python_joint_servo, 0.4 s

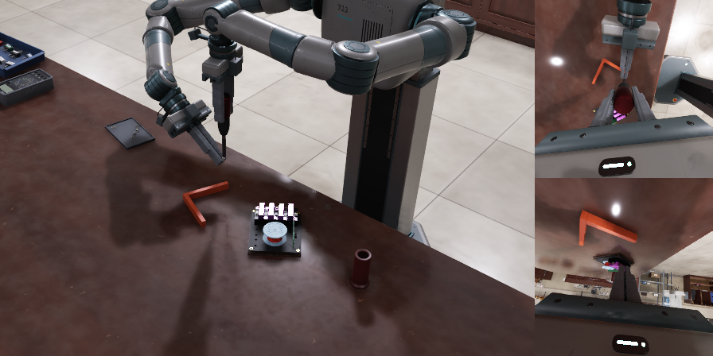R joints 60 57 -75 107 -60 47 -63, 549 -142 104, 1 83 -56, -100 2 0, 2. L joints 98 1 -86 87 -82 95 11, 548 -124 255, 0 0 -100, -97 -25 0, 37. Torso joints 664. Base. Camera 1709 943 1217, -63 -50 -60, -63 77 2
right.servo_j([1.044, 1.002, -1.315, 1.865, -1.056, 0.813, -1.099])
right.gripper.move(0.002)
left.servo_j([1.717, 0.010, -1.496, 1.516, -1.428, 1.653, 0.196])
left.gripper.move(0.037)
torso.move(0.664)
base.move(0.000, 0.000, 0.000)

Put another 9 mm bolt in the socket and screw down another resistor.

right.servo_j([1.051, 1.007, -1.315, 1.879, -1.061, 0.810, -1.080])
right.gripper.move(0.000)
left.servo_j([1.718, 0.010, -1.495, 1.516, -1.427, 1.654, 0.196])
left.gripper.move(0.028)
